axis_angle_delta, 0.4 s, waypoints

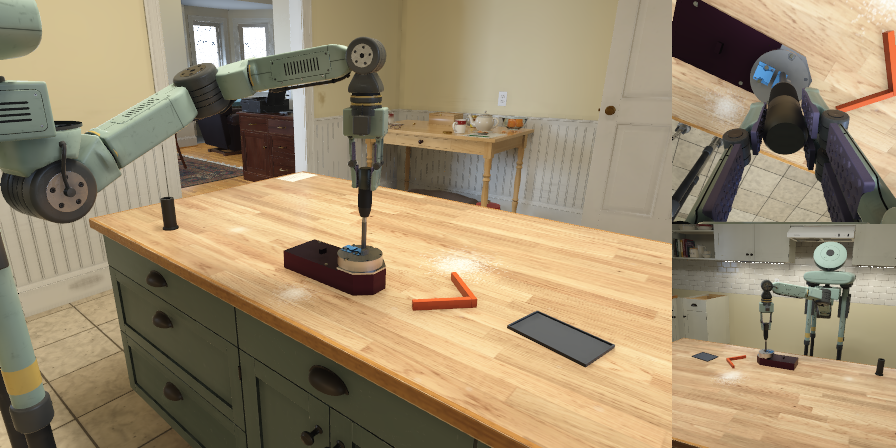R 742 -269 1000, 0 0 -100, 46 -89 0, 29. Base. Camera 12 -884 1222, 68 66 -32, 69 -72 -1

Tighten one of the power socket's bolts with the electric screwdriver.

position: -0.2 1.5 1.3; rotation: 0.46 0.88 0.07 0.3; gripper: 0.0
base: 0.0 0.0 0.0
